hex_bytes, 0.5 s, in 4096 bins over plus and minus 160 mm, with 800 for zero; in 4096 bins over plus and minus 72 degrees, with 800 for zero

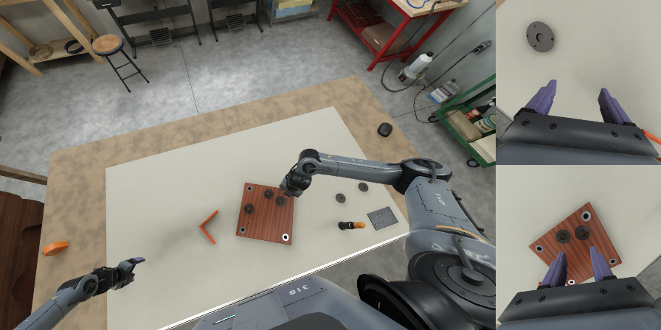R 190 793 173, 0 100 0, 84 1 -54, 44. L -541 928 -181, 0 100 0, 38 0 93, 80. Base. Camera 1023, 0 93 36, 100 0 0

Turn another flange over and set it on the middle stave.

80080080080080080086D9405D58FC800800800275800800800
